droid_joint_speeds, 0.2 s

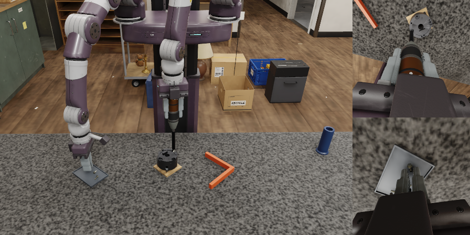R joints 22 86 22 56 0 16 70, 437 -340 22, -1 0 -100, -100 3 1, 9. L joints -31 47 25 88 0 20 39, 405 -22 226, -1 0 -100, 13 -99 -1, 37. Torso joints 905. Base. Camera 1277 -32 748, -85 2 -53, 2 100 0

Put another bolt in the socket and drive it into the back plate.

[-0.01, 0.10, -0.04, -0.09, 0.00, 0.03, 0.01, 0.90, 0.01, 0.04, 0.00, -0.04, 0.00, 0.00, -0.01, 0.71, 0.000, 0.000, 0.000, 0.00]
